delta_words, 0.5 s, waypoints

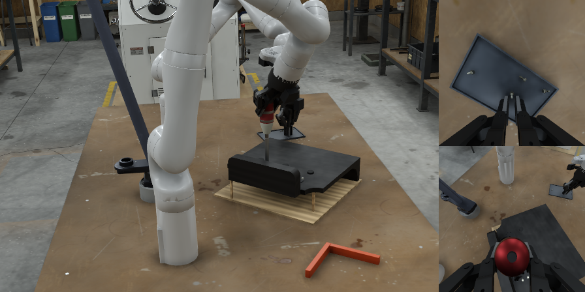R 107 535 1541, -31 82 48, 84 0 54, 37. L 212 785 2019, 0 100 0, 64 0 77, 10. Camera 814, -2 38 92, 100 4 0

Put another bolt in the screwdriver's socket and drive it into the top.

R up 1 close 10 L down 2 tipaway 0 close 9
